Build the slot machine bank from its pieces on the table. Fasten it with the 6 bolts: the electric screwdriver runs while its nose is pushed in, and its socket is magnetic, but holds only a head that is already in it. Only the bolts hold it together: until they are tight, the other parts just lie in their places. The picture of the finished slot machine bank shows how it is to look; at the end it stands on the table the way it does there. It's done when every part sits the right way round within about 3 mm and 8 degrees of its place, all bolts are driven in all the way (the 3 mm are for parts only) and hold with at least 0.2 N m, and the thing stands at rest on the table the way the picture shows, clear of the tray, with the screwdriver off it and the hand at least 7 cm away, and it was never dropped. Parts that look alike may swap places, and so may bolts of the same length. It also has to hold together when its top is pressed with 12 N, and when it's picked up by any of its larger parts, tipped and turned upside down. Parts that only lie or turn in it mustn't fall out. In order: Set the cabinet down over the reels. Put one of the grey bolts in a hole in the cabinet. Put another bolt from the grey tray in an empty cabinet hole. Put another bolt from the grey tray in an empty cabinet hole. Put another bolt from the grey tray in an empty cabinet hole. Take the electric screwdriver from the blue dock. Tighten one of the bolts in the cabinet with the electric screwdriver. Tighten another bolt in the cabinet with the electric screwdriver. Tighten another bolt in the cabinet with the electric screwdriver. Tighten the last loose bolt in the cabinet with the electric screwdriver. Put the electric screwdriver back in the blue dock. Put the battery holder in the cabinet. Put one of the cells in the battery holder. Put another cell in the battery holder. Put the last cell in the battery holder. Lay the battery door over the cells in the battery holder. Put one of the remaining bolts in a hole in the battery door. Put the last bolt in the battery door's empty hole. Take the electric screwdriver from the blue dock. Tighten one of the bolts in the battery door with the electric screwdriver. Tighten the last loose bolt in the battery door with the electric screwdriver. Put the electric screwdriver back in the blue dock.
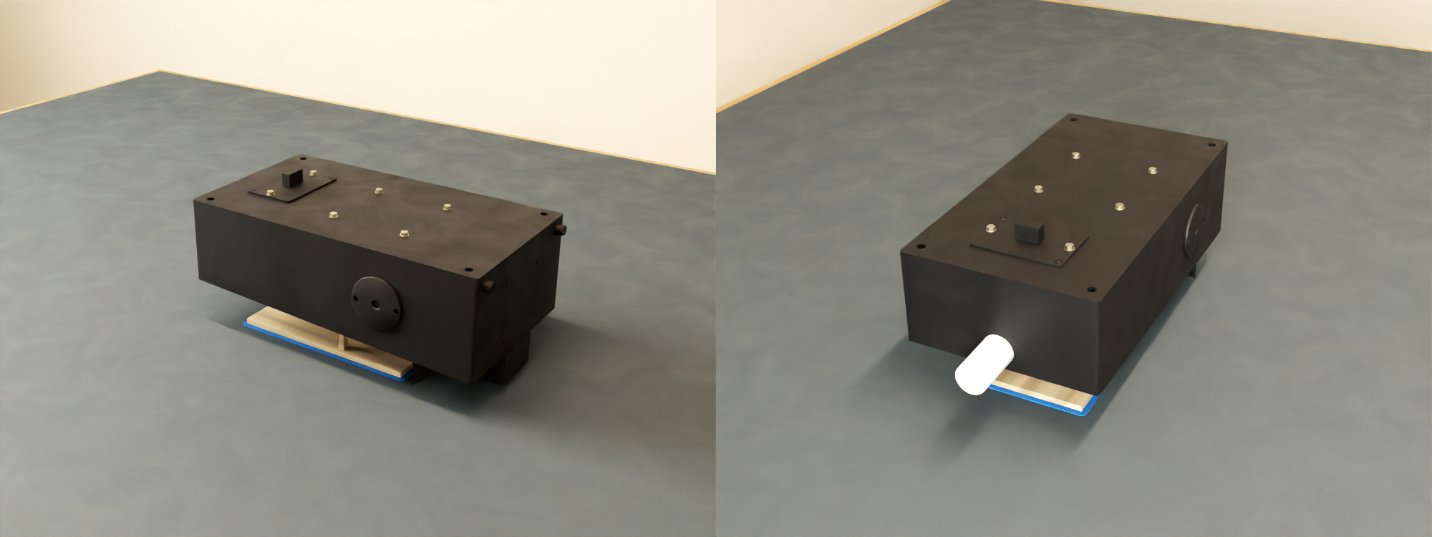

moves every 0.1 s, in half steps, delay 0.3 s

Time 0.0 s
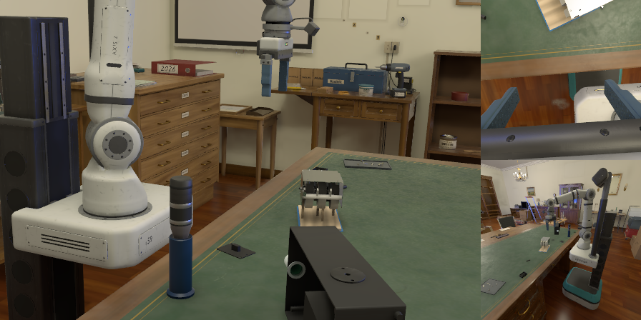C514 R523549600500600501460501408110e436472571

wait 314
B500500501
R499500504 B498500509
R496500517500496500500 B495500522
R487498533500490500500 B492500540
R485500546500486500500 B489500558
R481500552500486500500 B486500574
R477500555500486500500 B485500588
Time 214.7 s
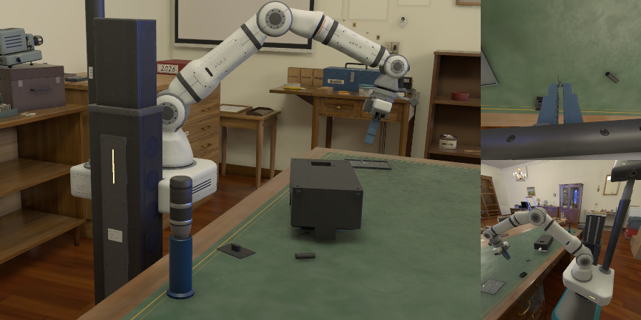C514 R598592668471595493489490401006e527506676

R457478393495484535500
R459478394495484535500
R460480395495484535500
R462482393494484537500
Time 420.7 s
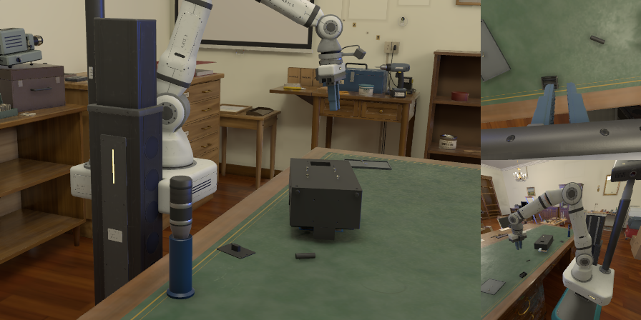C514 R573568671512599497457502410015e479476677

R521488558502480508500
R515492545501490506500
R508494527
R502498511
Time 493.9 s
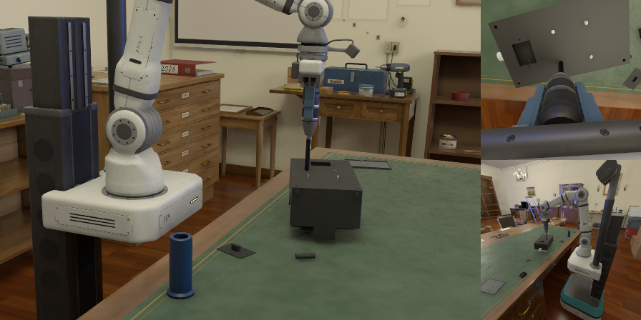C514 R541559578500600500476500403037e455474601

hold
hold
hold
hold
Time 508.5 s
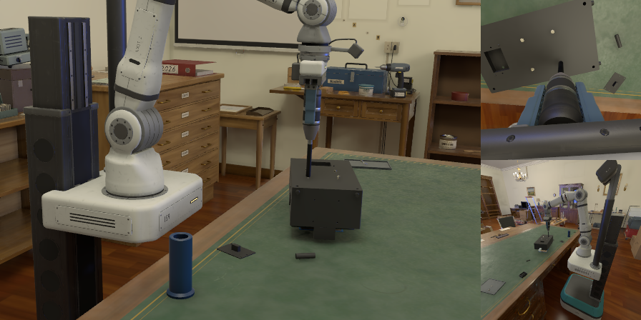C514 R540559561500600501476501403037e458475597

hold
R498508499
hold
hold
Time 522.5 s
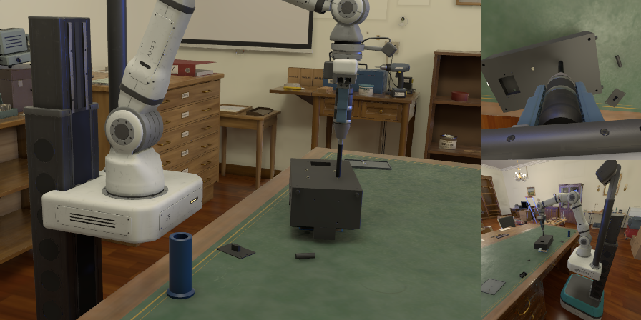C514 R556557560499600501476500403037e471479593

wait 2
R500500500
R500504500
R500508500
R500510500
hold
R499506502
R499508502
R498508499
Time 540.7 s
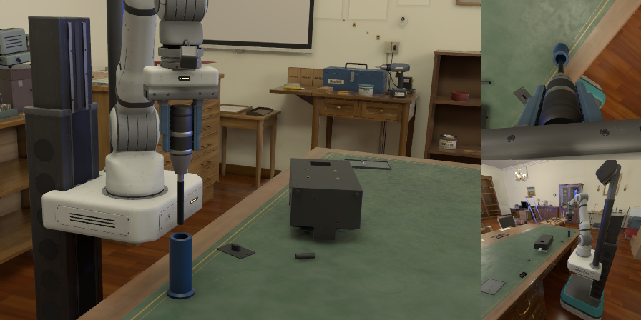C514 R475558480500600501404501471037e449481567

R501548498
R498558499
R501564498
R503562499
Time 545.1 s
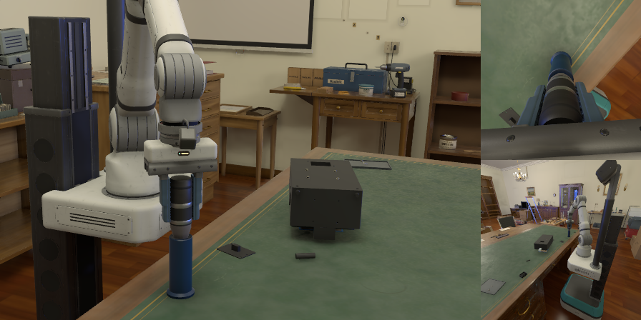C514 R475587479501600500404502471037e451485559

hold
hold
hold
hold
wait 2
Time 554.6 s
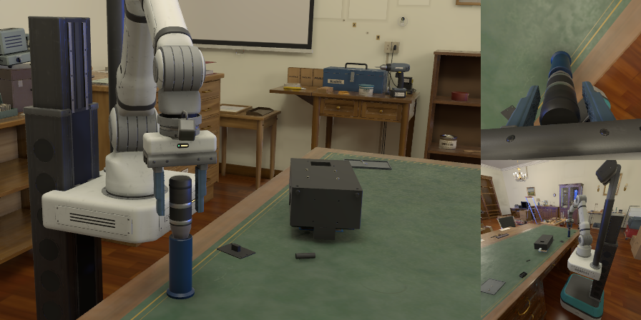C514 R475582479501600500404501471054e451484560

R562464562502496501500
R571484570502492501500
R577498575500486500500
R577502575501482498500
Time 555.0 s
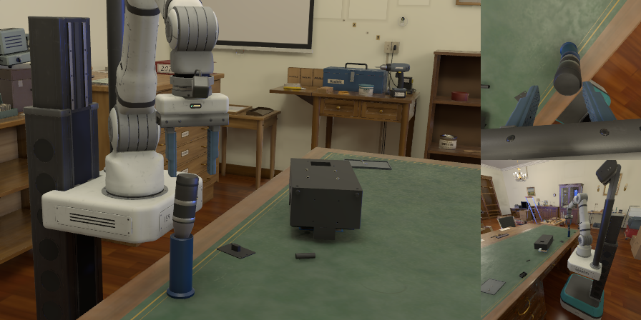C514 R481568485501600500404501471055e451481568

R579508576501478498500
R580512577501474498500
R580512577500470500500
R580510574500468500500
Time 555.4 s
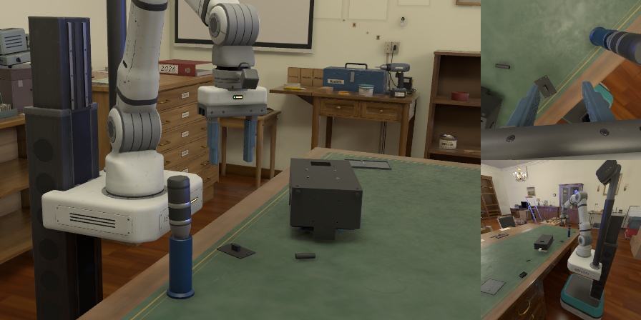C514 R498567501501600500408501460054e454478576

R578512573501464498500
R577514575501462498500
R574514575501462498500
R574514575503462499500
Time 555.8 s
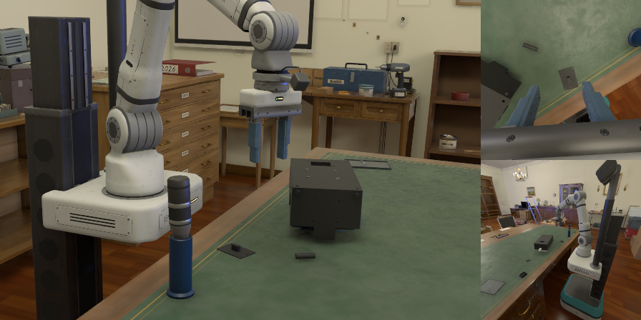C514 R518570518500600500422500438054e459477583

R570514578503464499500
R564514583500464500500
R562510586498462499500
R563508589501462498500
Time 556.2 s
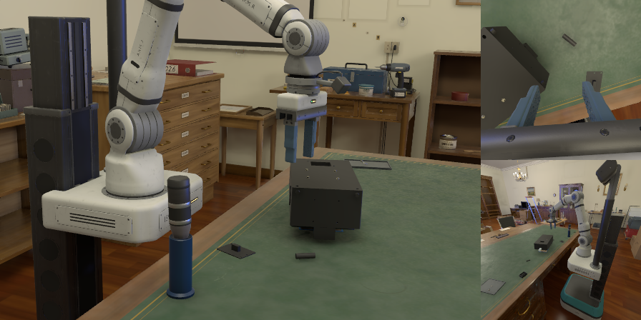C514 R532573532500600501439501421054e464478585

R561510588503464499500
R557512590501464498500
R550510593501462498500
R545506597500462500503
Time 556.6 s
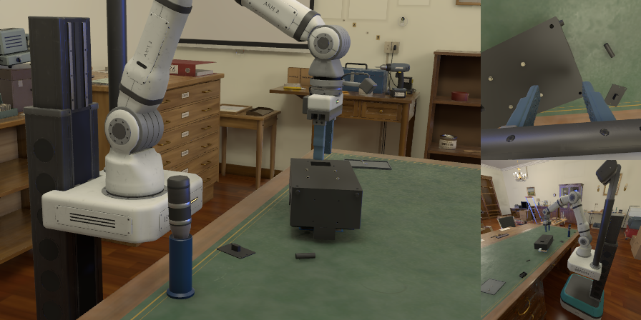C514 R546575550500600500463500407054e469479589

R542504597500464500500
R541506599501464498500
R536510600503462499496
R533514600503462499500
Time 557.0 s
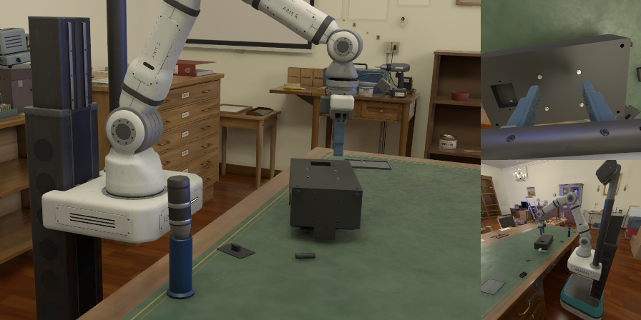C514 R558577570500600500490500401055e475480594

R526514603501462498500
R518512605500464500500
R511512604500464500500
R507512607501464498500
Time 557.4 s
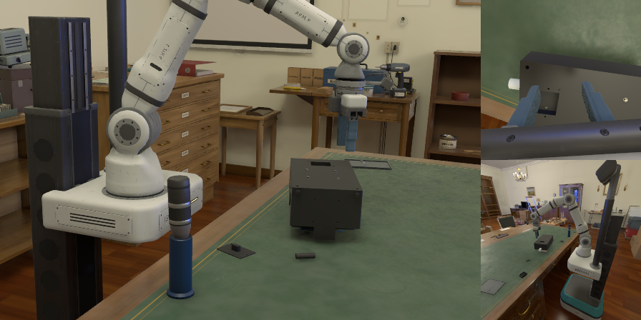C514 R566579591500600501518501402053e481482600

R502512606501462498500
R500514607502462501500
R497516607502462501500
R495518606500464500500
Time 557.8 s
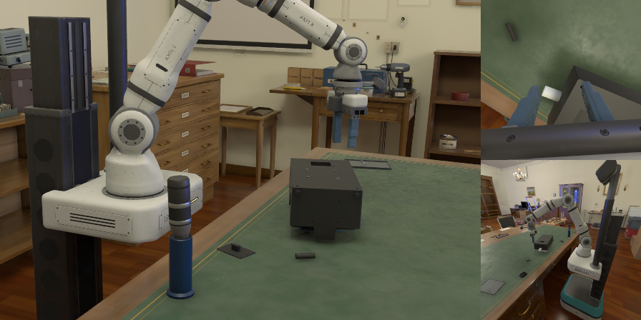C514 R569582614500600500544500410053e484484608

R492518606500464500500
R492516606503464499500
R492518606503466499500
R491520608500470500500
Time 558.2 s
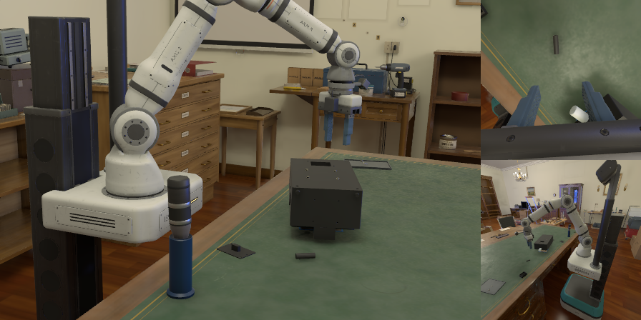C514 R569586637500600500567500425053e487486617

R493528609500476500500
R492538606503480499500
R492550596503484499500
R492562586500488500500
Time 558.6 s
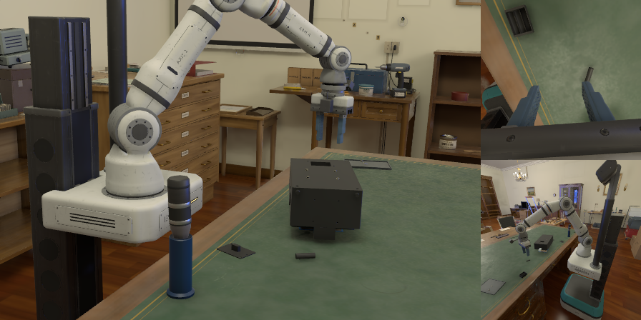C514 R568590660499600500583500444053e490490627

R492566568500492500500
R492566548
R495552525
R496536512
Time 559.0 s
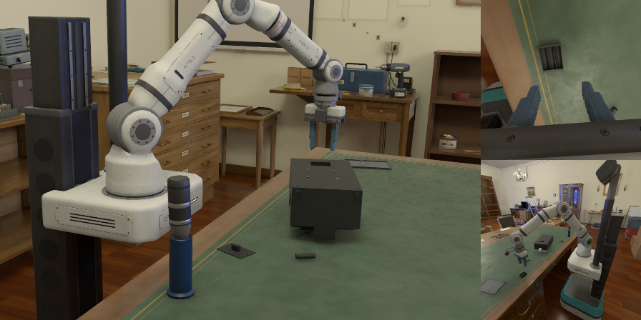C514 R567603682499600500588501453053e496499641

R501518503
hold
hold
hold
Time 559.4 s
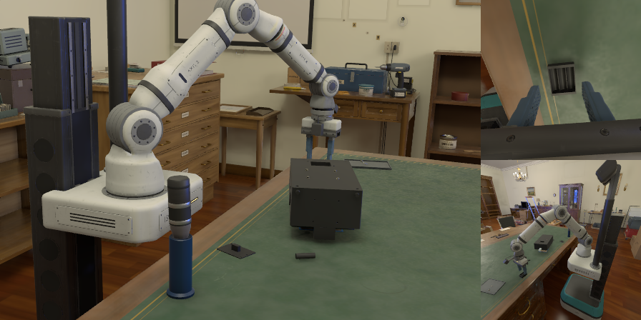C514 R566612686500600500589501454053e499503644

hold
R500500500
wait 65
R500506500
R502518501500498500500
R503526502500496500500
R503524502
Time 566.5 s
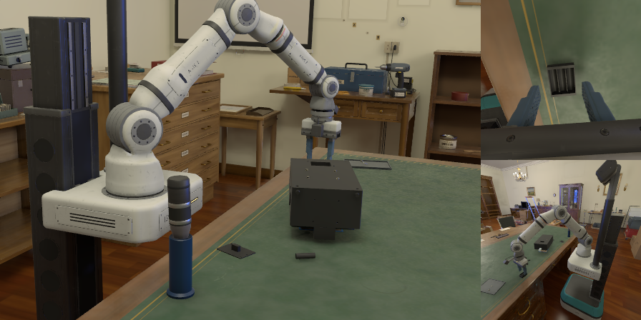C514 R566612685500600501589501454053e499503644

R500516500
R500510500
R500506500
R500504500
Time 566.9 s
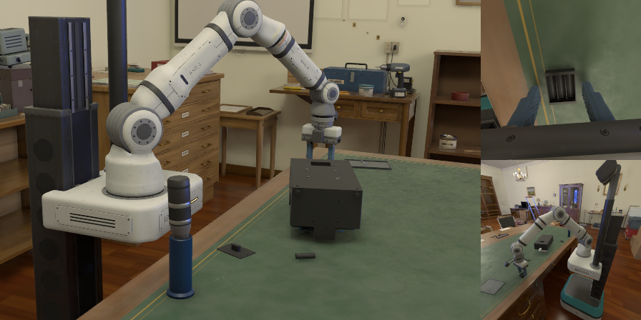C514 R567617686500600501589501455053e501506645

hold
hold
R500500500500500500473
hold
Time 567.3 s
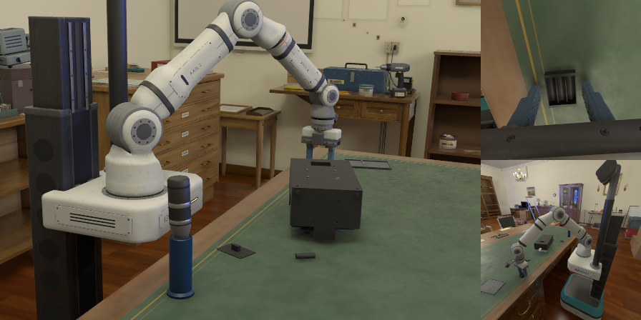C514 R567618686500600501589501455053e501506646

hold
hold
hold
hold
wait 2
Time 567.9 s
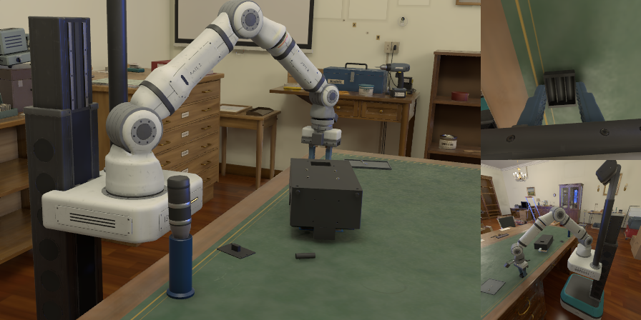C514 R567618686500600501589501455037e502506646

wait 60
R498490499
R501474496
R498458482500502500500
R495450458500506500500
R491448436500514500500
R488452422503522499500
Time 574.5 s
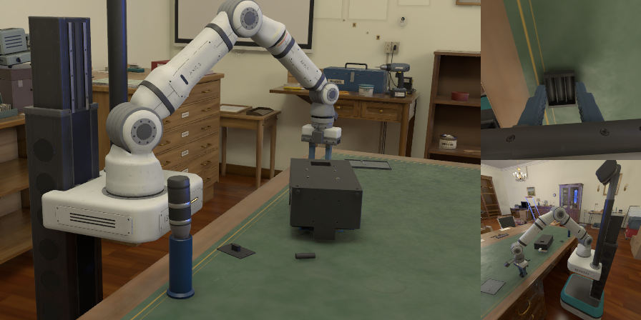C514 R567616685500600501589501455037e501505645

R491456418503530499500
R494460421503534499500
R495464426502536501500
R492468427502536501500
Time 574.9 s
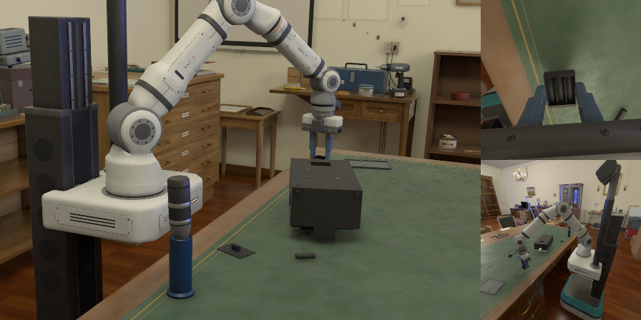C514 R565605673500600502585501447037e495496636

R491470426503536499500
R489472427501534498500
R488474429501534498500
R486476425503536499500
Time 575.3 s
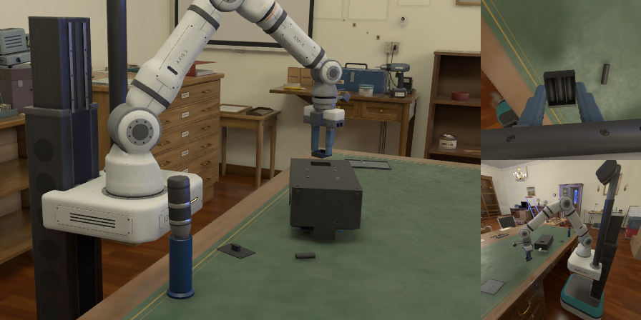C514 R563597655501600504565502424037e487487624

R487474423503536499500
R492474424502534501500
R492474427502534501500
R491476426503536499500
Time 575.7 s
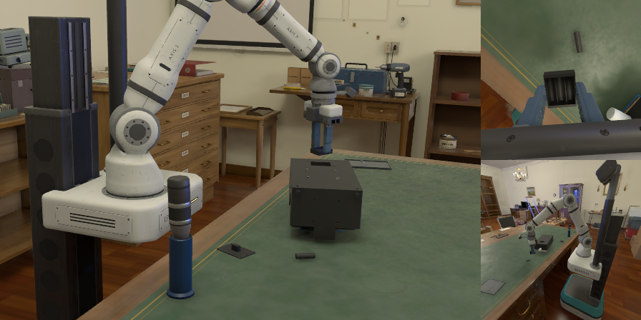C514 R560592641503600505546503411037e482483618

R489476424503536499500
R486478425503536499500
R486480422501534498500
R487482413500530500500
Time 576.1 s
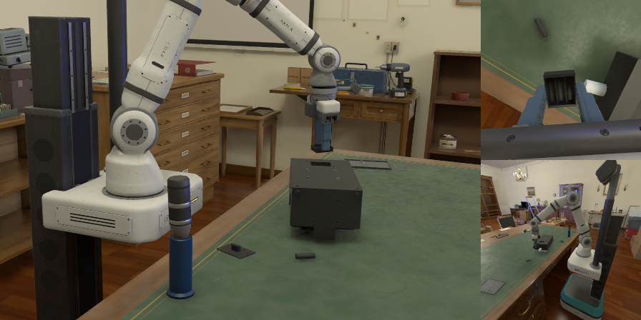C514 R557586625505600507522505403037e475480611

R491488414500522500500
R495496426500512500500
R496506446500506500500
R497514466
